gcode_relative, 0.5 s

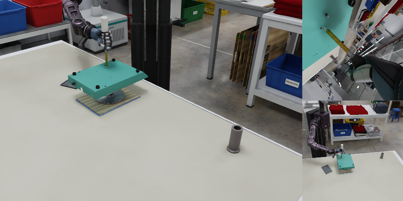R 583 -182 256, 95 31 -8, -32 94 -15, 0, tips 30 54 86, 17 30 58, 5 29 58, -7 26 55, -18 25 54. Base. Camera 1779 8 705, -86 0 -51, -1 100 1

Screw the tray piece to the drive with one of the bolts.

G91 G1 X-1.3 Y-0.3 Z-1.5
M100 (little) -1.1 -0.8 -0.4
